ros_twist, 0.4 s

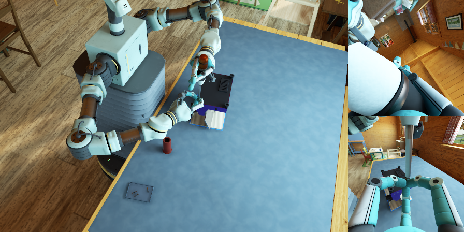R 493 -162 1112, 35 93 -11, 79 -36 -49, 0, tips 0 -8 132, 6 4 132, -7 4 131. L 501 -240 1283, 11 -99 1, 99 11 -1, 21, tips 0 -20 141, 15 -14 156, -15 -7 155. Base. Camera 718 -947 2034, -24 57 -79, 92 40 1

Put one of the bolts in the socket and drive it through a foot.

right_twist: {linear: {x: 0.006, y: 0.002, z: -0.010}, angular: {x: 0.00, y: 0.00, z: 0.00}}
right_gripper: {position: 0.000}
right_thumb: {thumb_x: 0.000, thumb_y: 0.000, thumb_z: 0.000}
right_index: {index_x: 0.000, index_y: 0.000, index_z: 0.000}
right_middle: {middle_x: 0.000, middle_y: 0.000, middle_z: 0.000}
left_twist: {linear: {x: 0.049, y: 0.012, z: 0.002}, angular: {x: 0.01, y: -0.01, z: 0.68}}
left_gripper: {position: 0.033}
left_thumb: {thumb_x: 0.000, thumb_y: 0.000, thumb_z: 0.000}
left_index: {index_x: -0.002, index_y: 0.002, index_z: -0.005}
left_middle: {middle_x: 0.000, middle_y: 0.000, middle_z: 0.000}
cmd_vel: {linear: {x: 0.000, y: 0.000}, angular: {z: 0.000}}
